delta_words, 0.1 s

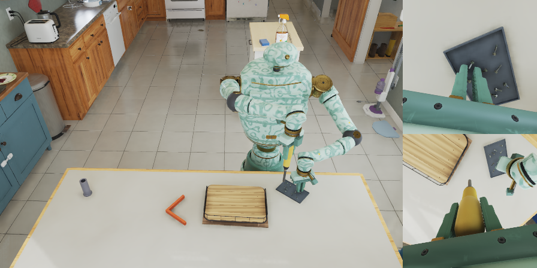R 347 946 1081, -1 100 0, 76 0 65, 34. L 470 1281 1184, 1 100 0, -98 1 -18, 10. Base. Camera 1305, -2 60 80, 100 4 0

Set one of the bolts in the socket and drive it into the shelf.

R up 1 close 34 L down 6 tipaway 0 B500500500
